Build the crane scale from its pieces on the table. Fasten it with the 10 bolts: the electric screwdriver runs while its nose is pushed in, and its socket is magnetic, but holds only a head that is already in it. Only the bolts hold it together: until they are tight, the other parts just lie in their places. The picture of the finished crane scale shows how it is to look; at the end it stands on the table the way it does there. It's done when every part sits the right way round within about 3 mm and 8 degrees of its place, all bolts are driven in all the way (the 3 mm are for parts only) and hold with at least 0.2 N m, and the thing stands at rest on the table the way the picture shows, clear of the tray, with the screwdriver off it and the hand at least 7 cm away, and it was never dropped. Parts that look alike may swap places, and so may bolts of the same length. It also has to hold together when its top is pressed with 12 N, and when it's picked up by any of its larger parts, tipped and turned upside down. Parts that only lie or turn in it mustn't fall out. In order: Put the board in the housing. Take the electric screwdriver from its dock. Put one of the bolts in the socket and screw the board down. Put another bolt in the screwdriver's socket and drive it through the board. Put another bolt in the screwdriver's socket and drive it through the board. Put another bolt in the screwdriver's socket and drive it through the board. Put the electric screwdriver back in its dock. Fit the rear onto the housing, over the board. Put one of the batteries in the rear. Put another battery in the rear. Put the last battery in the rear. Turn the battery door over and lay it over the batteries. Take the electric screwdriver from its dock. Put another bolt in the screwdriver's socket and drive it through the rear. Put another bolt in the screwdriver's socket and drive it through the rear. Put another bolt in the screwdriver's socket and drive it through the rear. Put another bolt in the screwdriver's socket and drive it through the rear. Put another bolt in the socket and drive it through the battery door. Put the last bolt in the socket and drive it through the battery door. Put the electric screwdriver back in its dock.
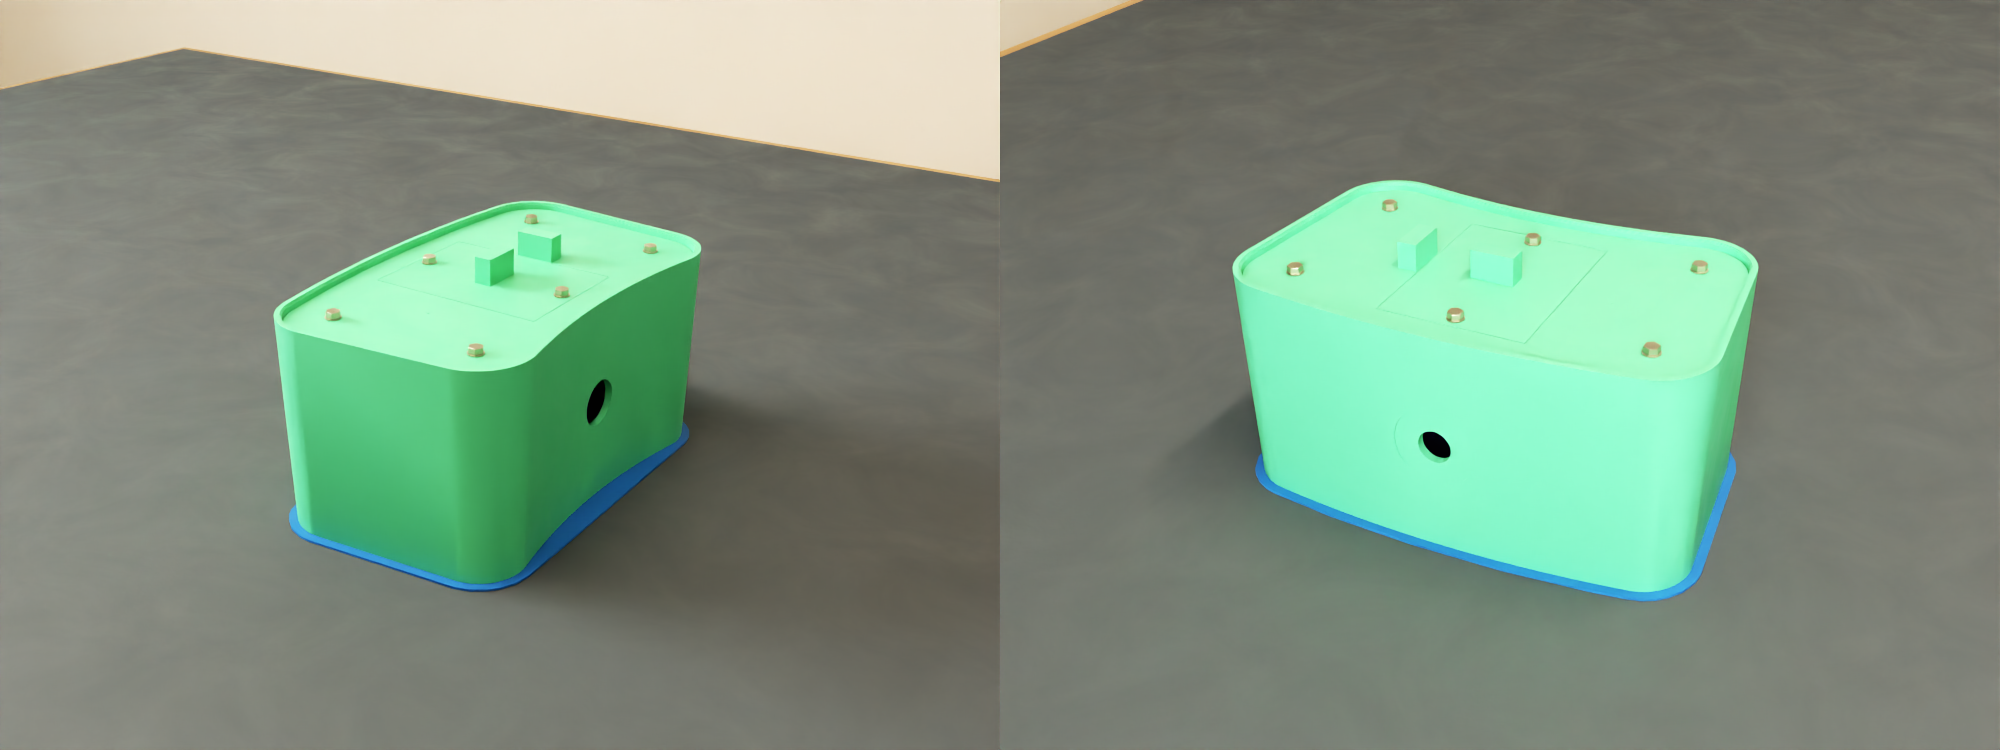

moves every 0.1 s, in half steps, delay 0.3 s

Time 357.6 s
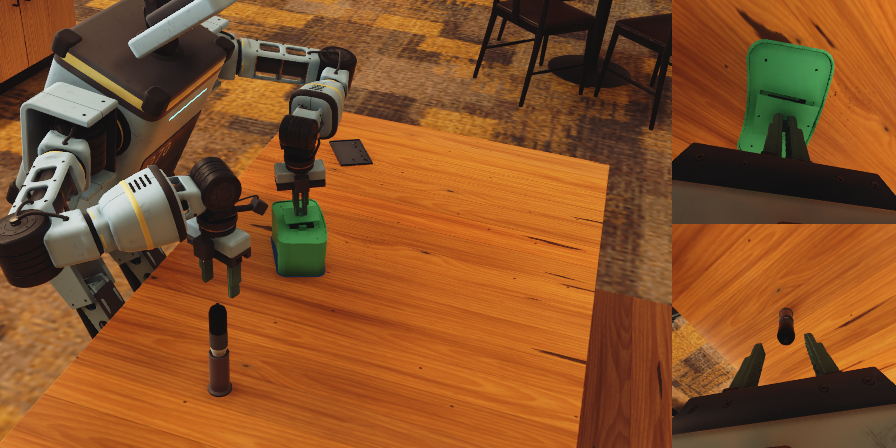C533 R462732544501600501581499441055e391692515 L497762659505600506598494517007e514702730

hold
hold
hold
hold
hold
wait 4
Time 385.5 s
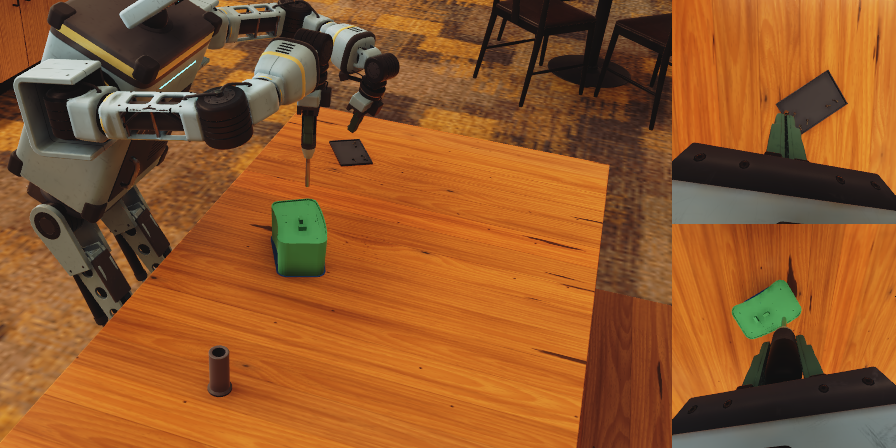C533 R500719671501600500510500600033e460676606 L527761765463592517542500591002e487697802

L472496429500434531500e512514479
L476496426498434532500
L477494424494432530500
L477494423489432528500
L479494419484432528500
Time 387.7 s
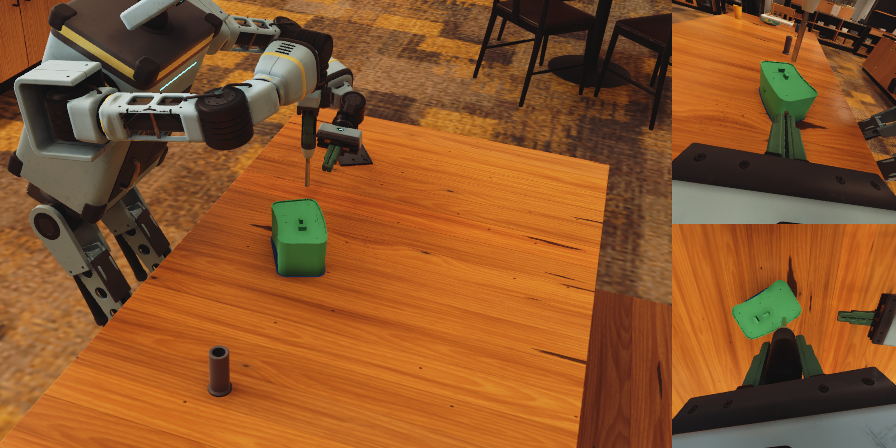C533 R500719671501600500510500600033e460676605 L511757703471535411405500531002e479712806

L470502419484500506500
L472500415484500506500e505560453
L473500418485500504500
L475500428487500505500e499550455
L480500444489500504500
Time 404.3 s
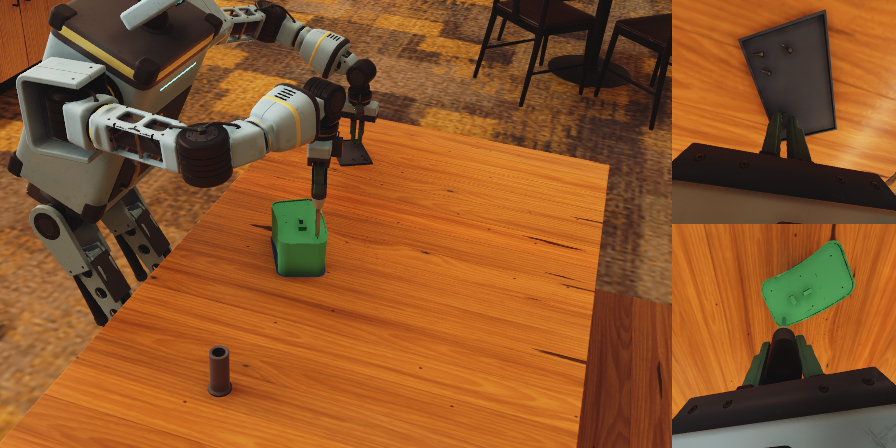C533 R507734642501600500510500600033e452686587 L535788797500600500403500526009e466705819

hold
hold
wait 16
R500500500 L500502500500500500491
R500502500
R500506500
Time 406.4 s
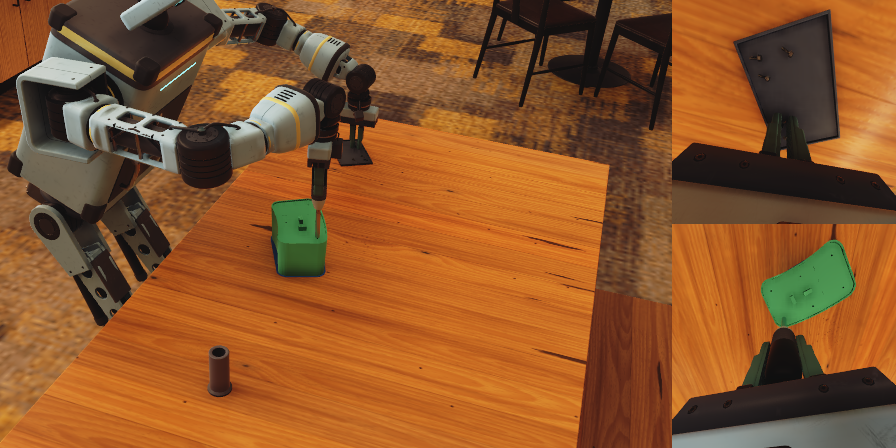C533 R507735642501600500510500600033e452686587 L535790797500600500403500526009e466706818

R500510500
R500512500
L498494495
L495486487
L496492485
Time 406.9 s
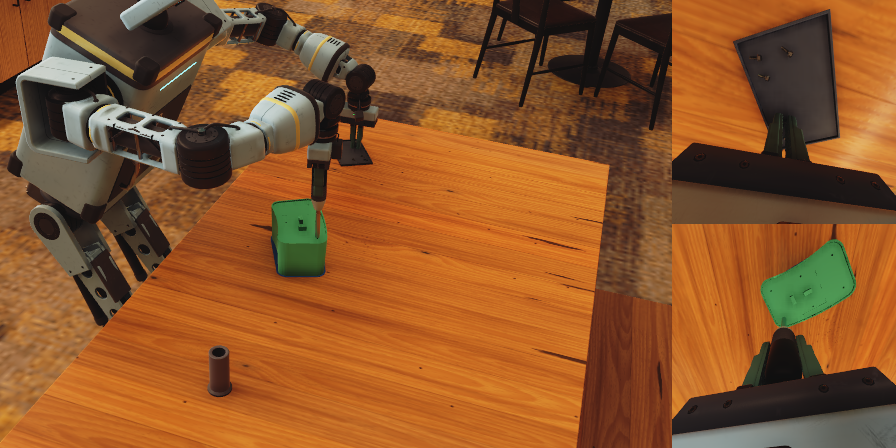C533 R507735642501600500510500600033e452687587 L535790797500600500403500526006e466706818

R500508500 L498508486
L498512490
L499506497500500500514
R500508500 L500500500500500500506
hold
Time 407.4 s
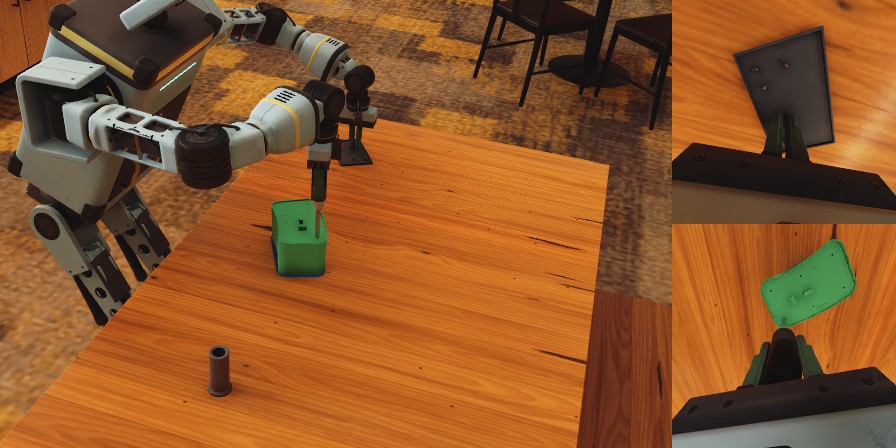C533 R507736642501600500510500600033e452687587 L534790794500600500403500526006e466707818

hold
hold
R500508500 L502500505
L505500513
L506500516
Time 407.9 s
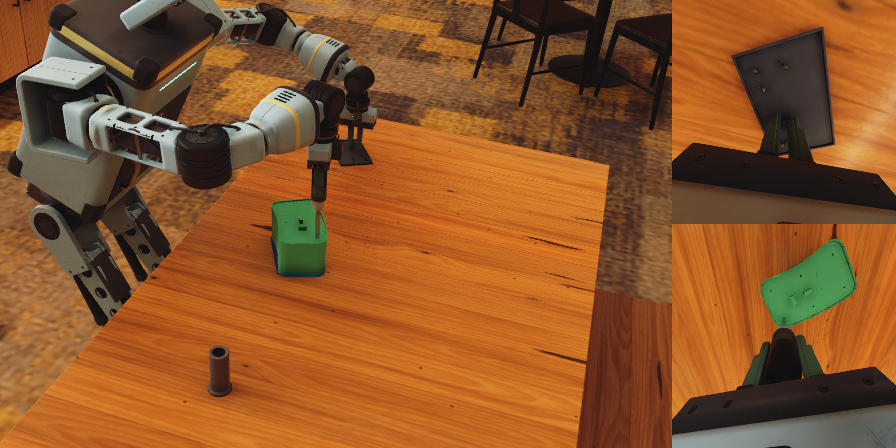C533 R507736642501600500510500600033e452687587 L534790794500600500403500526012e466707818

R500510500 L506500512
L502500505
L501500503500500500488
hold
hold
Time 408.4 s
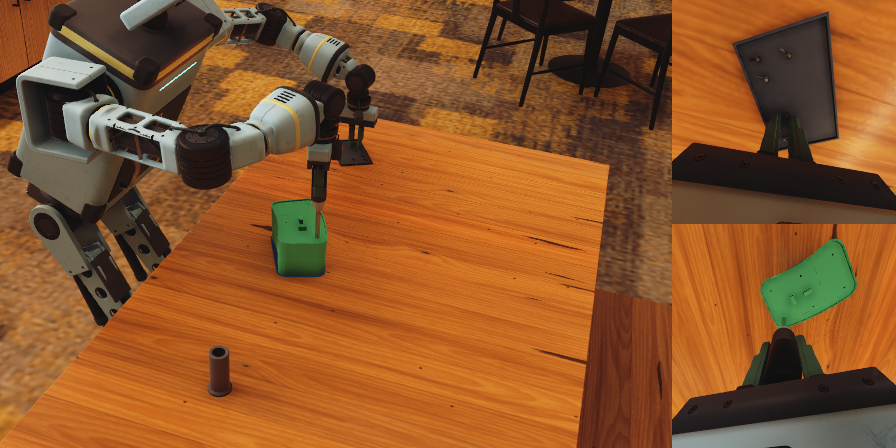C533 R507736642501600500510500600033e452687587 L534790797500600500403500526012e466707819

hold
hold
hold
hold
hold
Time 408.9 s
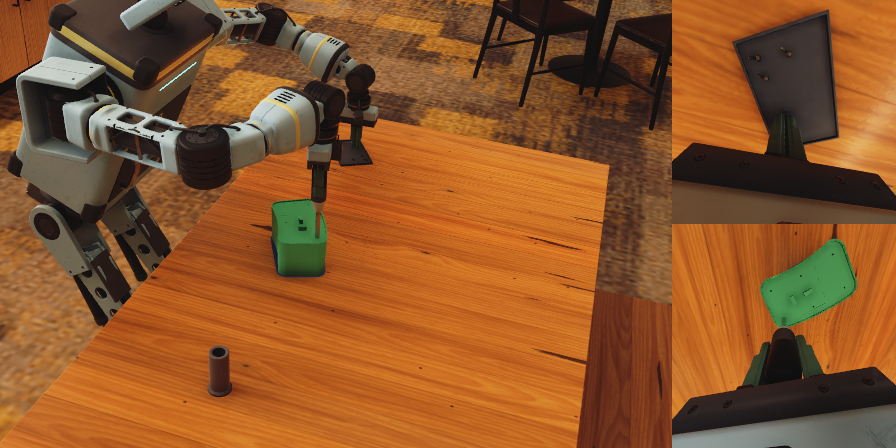C533 R507736642501600500510500600033e452687587 L534790797500600500403500526002e466706819

hold
L501484498
R500508500 L501464498
L501436494497500501500
L498418486492502503500
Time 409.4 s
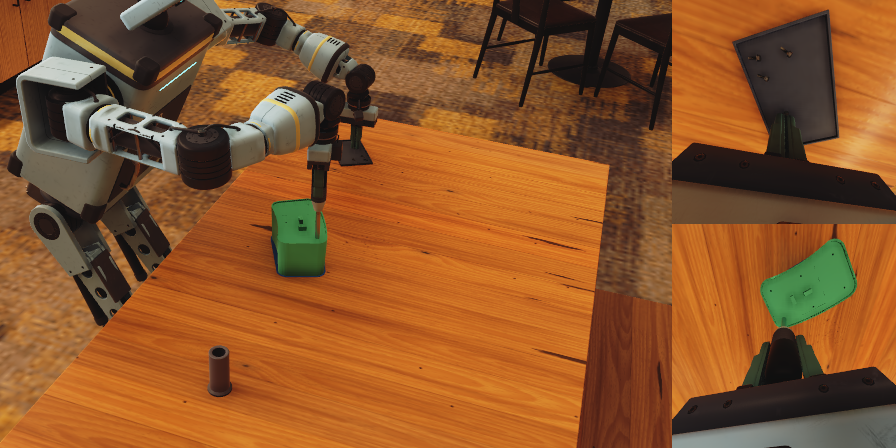C533 R507736642501600500510500600033e452687587 L534789797500600500403500526002e466706819

L492412465484502506500
R500508500 L488418443476502508500
L482436422469502509500
L477456405466502510500
R500510500 L473478394463502513500
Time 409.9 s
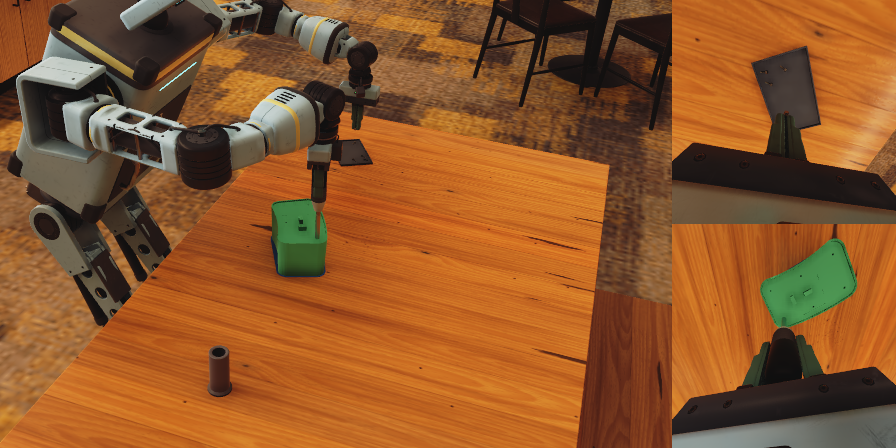C533 R507736642501600500510500600033e452687587 L533768790497599489404500527002e463699822

L472490391460502514500e511508492
L472496391458502513500
L474494392457502510500
L472496391456502512500
L472492393458502513500
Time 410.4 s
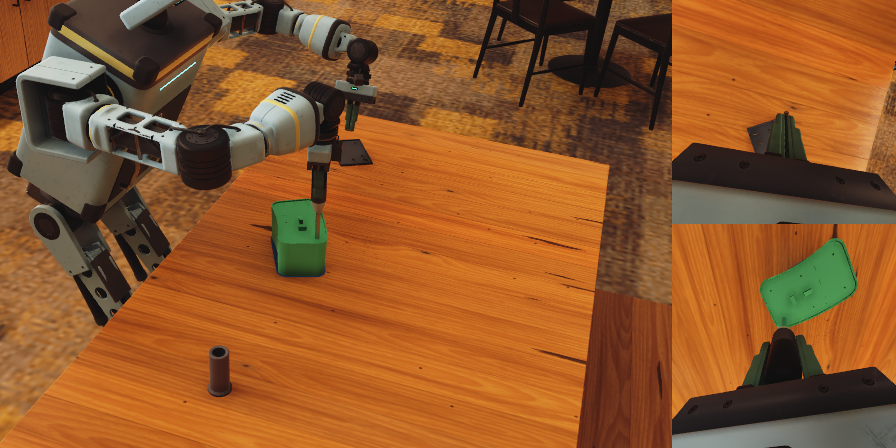C533 R507736642501600500510500600033e452687587 L526761762486589456404500529002e465701820

L472492393460502514500
L474492392461502512500
L474492392461502512500
L475492395463500511500
L475492399468500511500e517544468
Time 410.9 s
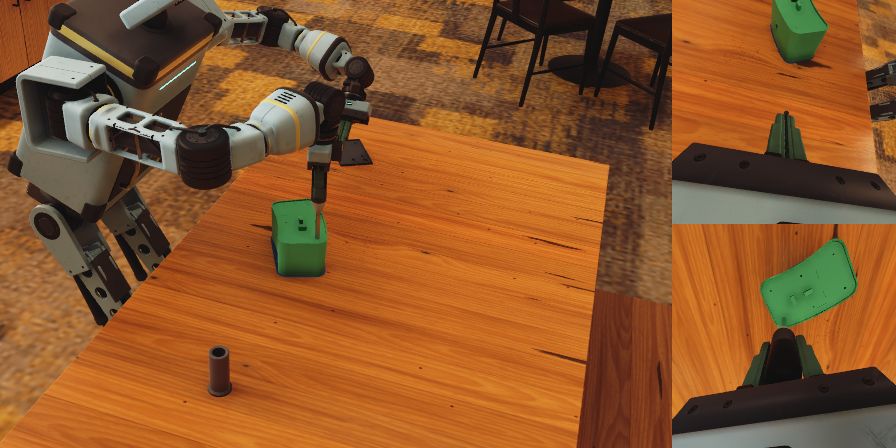C533 R507736642501600500510500600033e452687587 L519759732476563426405500531002e469710815

L476494406473502509500
L483496425480502506500
L488498447487500505500
L493500472
L497500492497500501500
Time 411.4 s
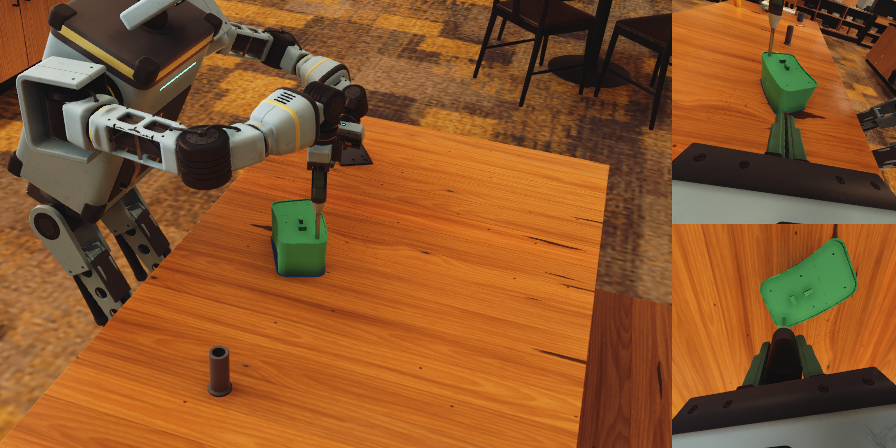C533 R507736642501600500510500600033e452687587 L512757706470538413405500532002e473722807

hold
hold
hold
hold
hold
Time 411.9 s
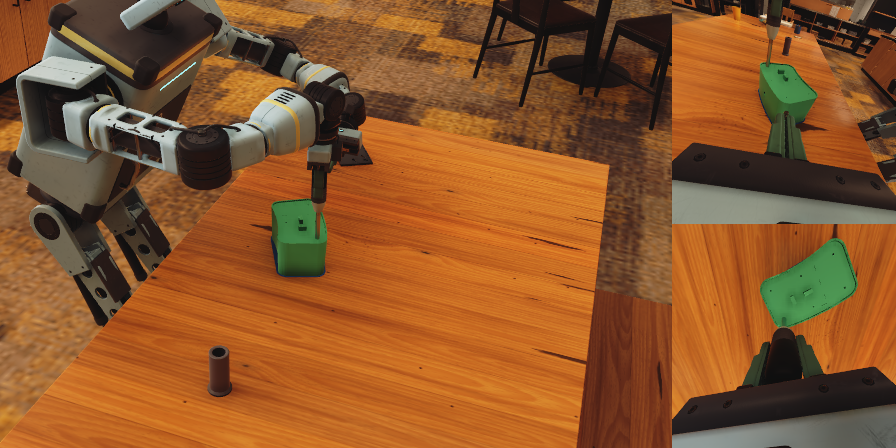C533 R507736642501600500510500600033e452687587 L511757703470535411405500532002e474724805

hold
R498504499
R498492499
R500474500
R500448500
R499426506 L496500494
R495424524 L492500480497500501500
R490436544 L487500463493500501500
R483464567e517472539 L480500444489500504500
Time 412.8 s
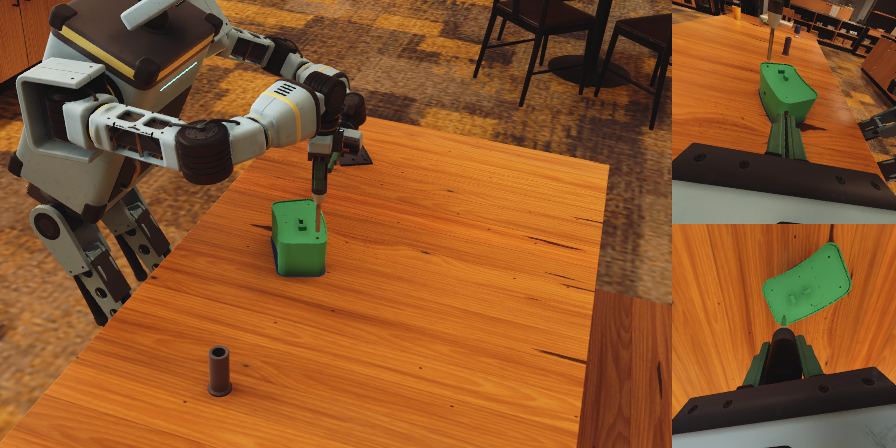C533 R507726642501600500510500600033e453682588 L511757702470535411405500532002e474724805

R479490585 L473500427487500505500
R477502589 L471500417485498504500
R480504579 L470502415484498506500
R486500557 L474500421487500505500e509536453
R490500535 L476500431489500504500
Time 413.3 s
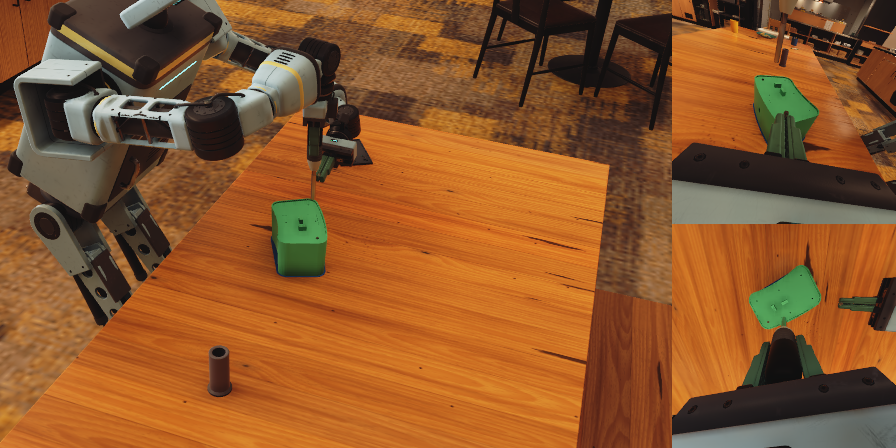C533 R502718661501600500510500600033e457677599 L506757686469525408405500532002e475732797

R495498515 L483500447492500503500
R497498505 L489500468492500503500
L495500487
hold
L500500500
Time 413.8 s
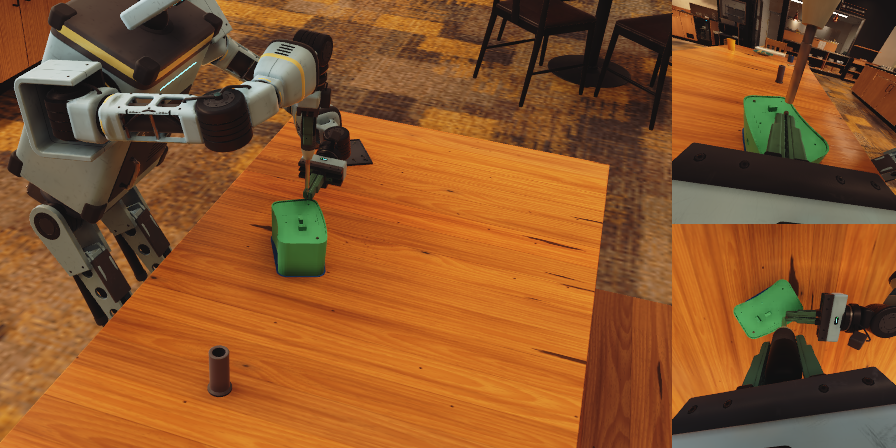C533 R500719670501600500510500600033e460676604 L500757670468514406405500532002e477740786

hold
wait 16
L500498500500500500509
L499490502
L499482502
R500498500 L499482502500500500509
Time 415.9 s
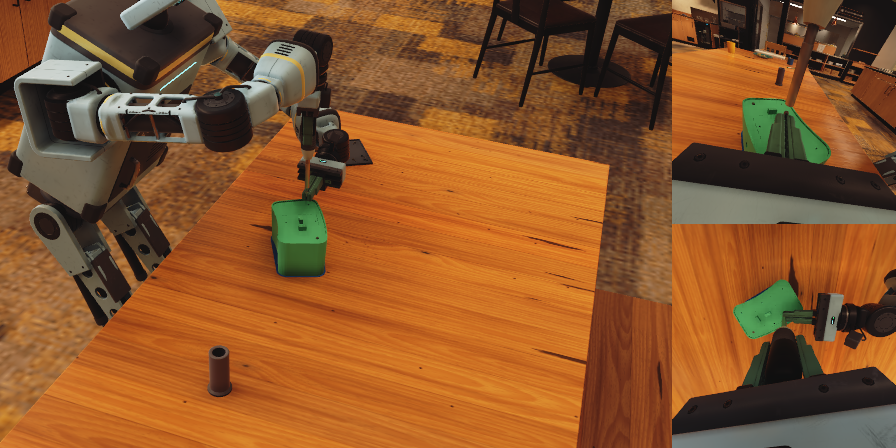C533 R500719670501600500510500600033e460676604 L500757669468514406405500532002e477741786

L499486502
L500490500
L500488500
L500490500
L501488498
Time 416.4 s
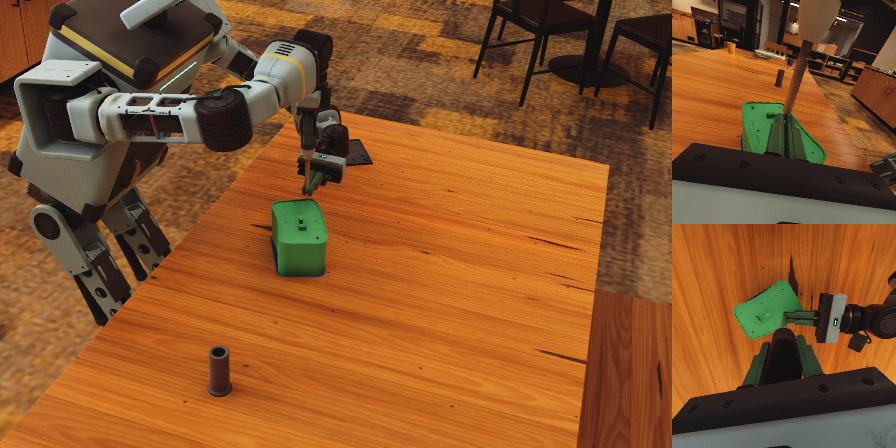C533 R500718670500600501510499600033e460676604 L500753670468514406405500532003e477739787

L501490498497500501500
L500492500495500502500
L500492500490500502500
L500494500488500503500
L501496498488500506500
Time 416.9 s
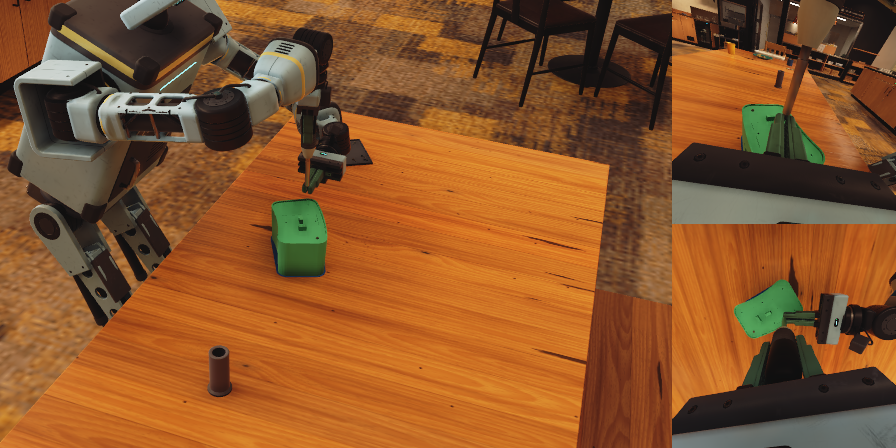C533 R500718670501600500510500600033e460676605 L500752669468513406405500532003e478739787

L499496497489498504509
L498502499
L498506499497500501500
L500506500
hold
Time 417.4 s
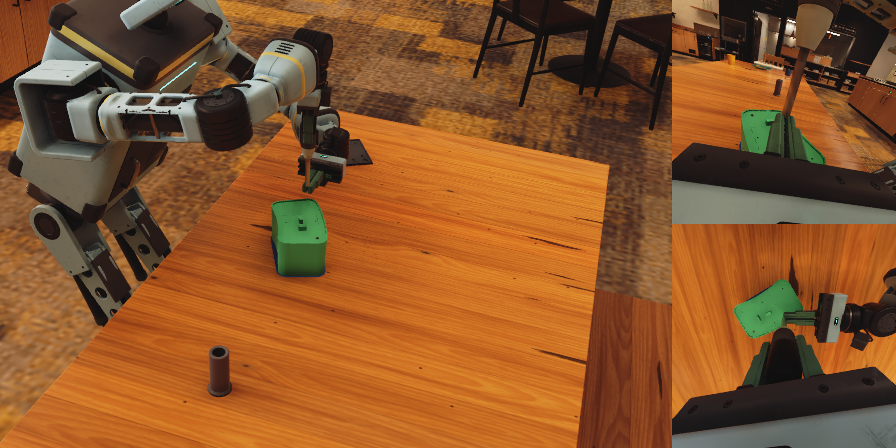C533 R500718670501600500510500600033e460676605 L500752669469505405405500531003e475743786

hold
hold
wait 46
L500500500500500500515
L500500500500500500507
hold
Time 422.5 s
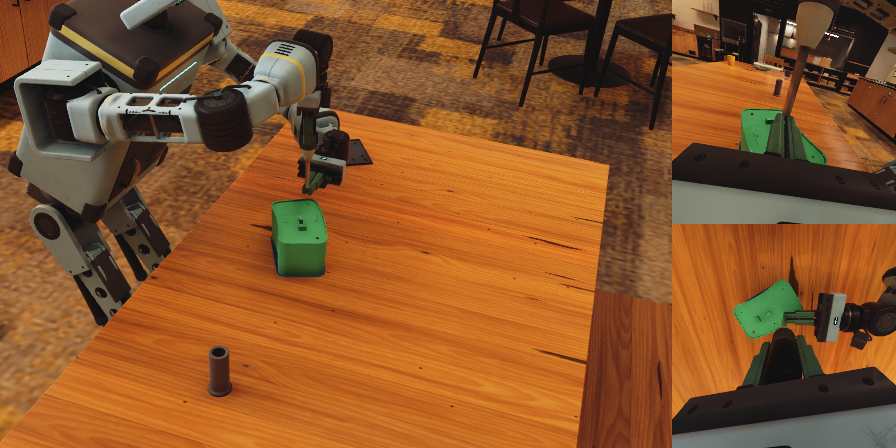C533 R500719670501600500510500600033e460676604 L500753669468505405405500532003e475743785

L500500500500500500497
hold
L500500500500500500497
L501500503500500500497
L505500518500500500497
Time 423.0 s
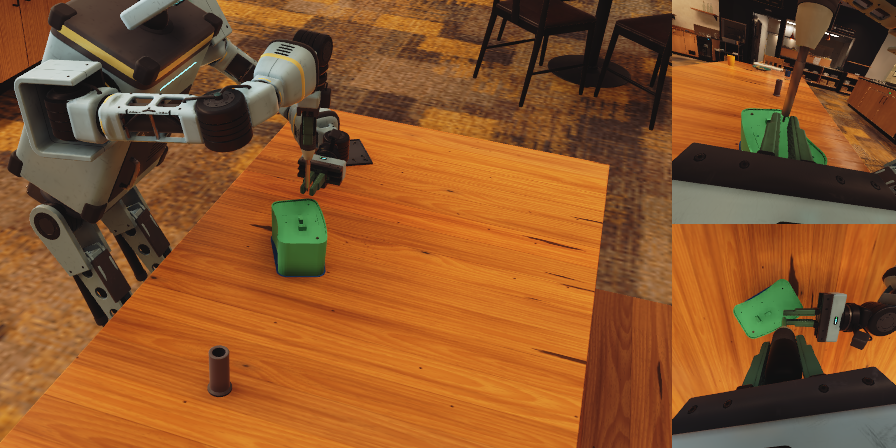C533 R500719670501600500510500600033e460676604 L500753669468504405405500532014e475743785

L511502541500502500500e497486525
L520504569503512499500
R497498501 L522506588508526497504
R482498505 L518508600515546492500
R463498509 L516512605522562486500
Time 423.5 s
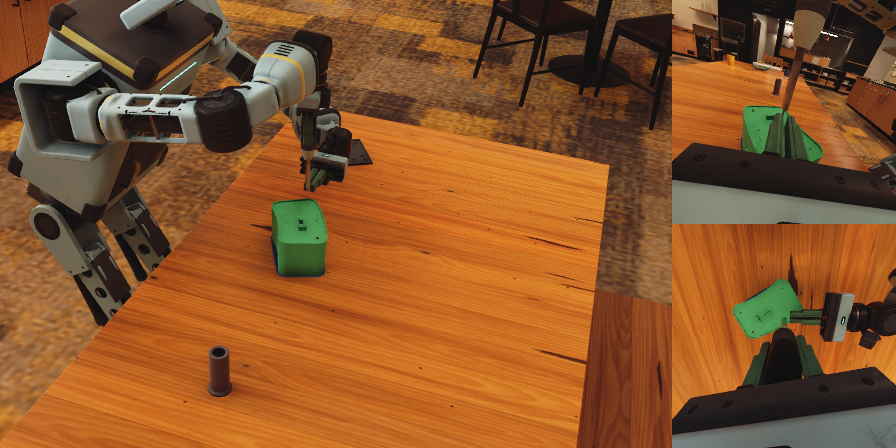C533 R500719670501600501510499600033e460677604 L502753678465505407407500535005e474740789

R441500516 L514514604525568481500
R430506522 L510516603523572476500
R447534514 L510518600520572472500
R473558505e500526491 L510516594518570471500e546450460
R491554500 L513514579513564473500e542438473
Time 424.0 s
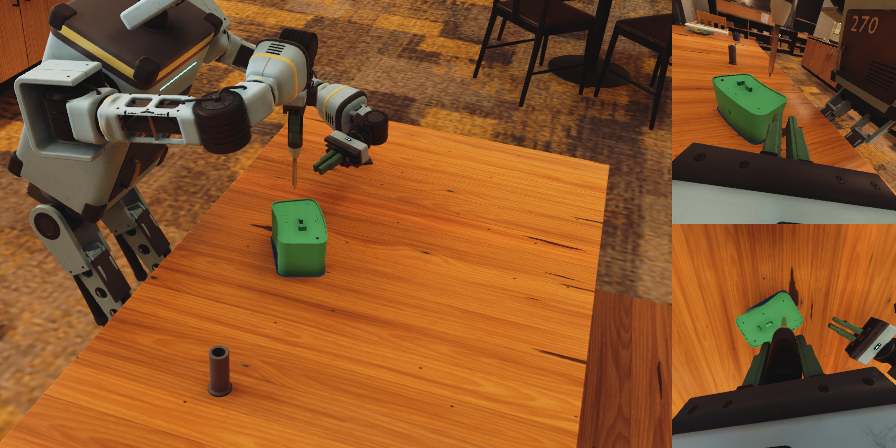C533 R488720673501600500510499600033e459677602 L506757705425528440438501578008e486730784

R497534501 L514510569508556475500e538428485
R500522500 L512512568506552474500e533426491
R499510502 L517510575503560470500e524426496
L521514581500566469500e516432503
L524514583496570467500e510430516
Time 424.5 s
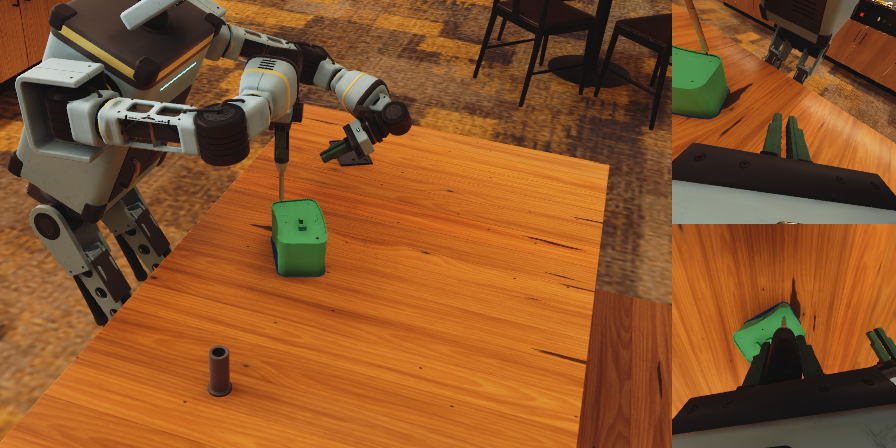C533 R485731674501600500510499600033e459682601 L509760727415552490489501599008e497713778

R500498500 L525512581491570467497e503424526
L526512579486570469500e493430537
L525512577483570472508
L527514573478570476500
L529512569477570478500e458480573
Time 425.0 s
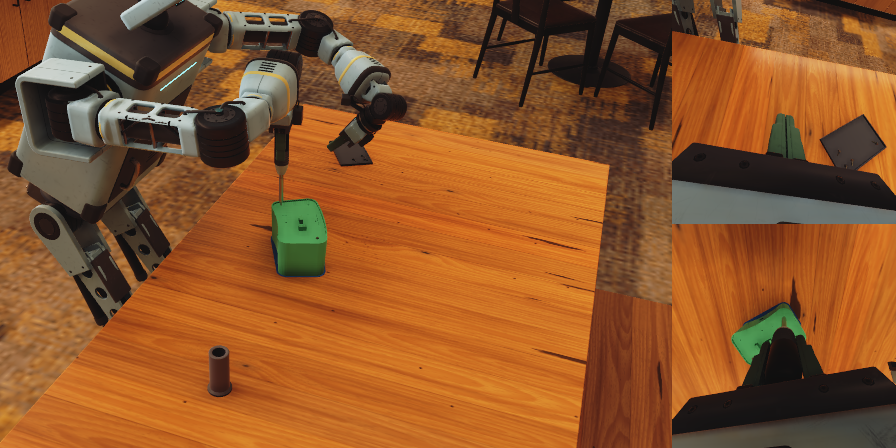C533 R485732674501600501510499600033e459683601 L516764749444576533552500586000e498694784

L527510568474570481500
L525510568471570486500
L524510569469570490500
L524510569468570493500
L523510571469568496500
